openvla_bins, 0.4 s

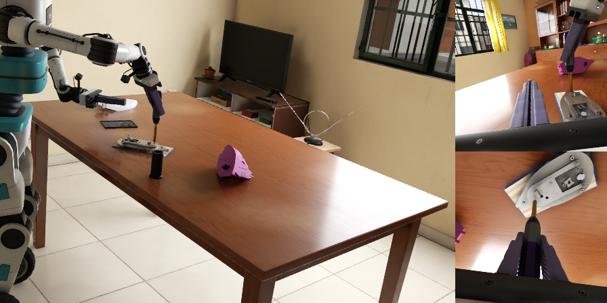R -271 -162 2123, 26 78 57, -61 -33 72, 29. L -442 -209 2272, 98 16 -12, -16 30 -94, 2. Base. Camera 726, 12 -94 -32

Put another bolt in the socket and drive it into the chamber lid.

121 122 130 128 128 128 38 128 128 128 128 128 128 0 128 128 128
